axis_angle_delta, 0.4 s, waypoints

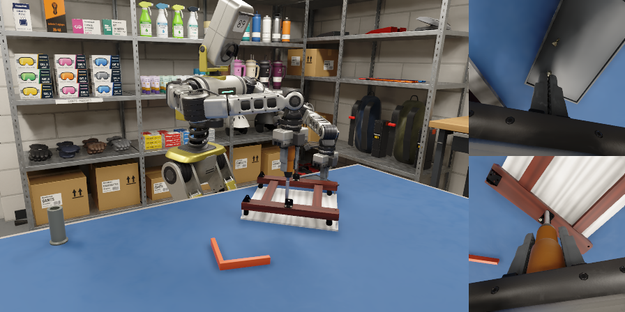R 534 -218 185, 0 0 -100, 26 97 0, 35. L 497 164 24, -1 1 -100, 21 98 0, 2. Base. Camera 1036 -1170 507, -58 77 -26, 80 60 1

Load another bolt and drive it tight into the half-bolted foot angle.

right position: -0.7 1.5 3.3; rotation: 0.98 0.22 0.01 0.3; gripper: 0.0
left position: -2.1 -1.3 2.7; rotation: -0.03 0.67 0.74 20.4; gripper: 0.0
base: 0.0 0.0 0.0
